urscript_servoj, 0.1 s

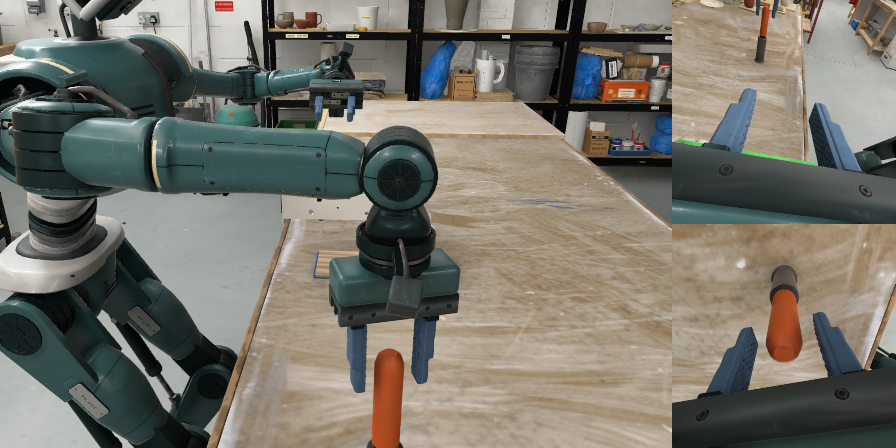R joints 108 59 -113 58 -79 88 72, 519 -523 209, 0 -1 -100, -97 -26 0, 52. L joints 63 62 -57 105 -35 57 -66, 439 124 324, 0 -97 -23, -100 0 0, 50. Torso joints 360. Base. Camera 483 -981 560, -3 92 -39, 100 4 0
servoj([1.8787, 1.0268, -1.9710, 1.0040, -1.3703, 1.5424, 1.2538]) # right
rq_move(134) # right
servoj([1.1058, 1.0808, -0.9879, 1.8368, -0.6036, 0.9997, -1.1454]) # left
rq_move(140) # left
set_torso([0.360])
set_base([0.000, 0.000, 0.0000])

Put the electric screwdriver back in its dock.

servoj([1.9342, 1.0074, -1.9526, 0.9663, -1.3783, 1.6224, 1.2375]) # right
servoj([1.1065, 1.0804, -0.9883, 1.8364, -0.6044, 0.9999, -1.1443]) # left
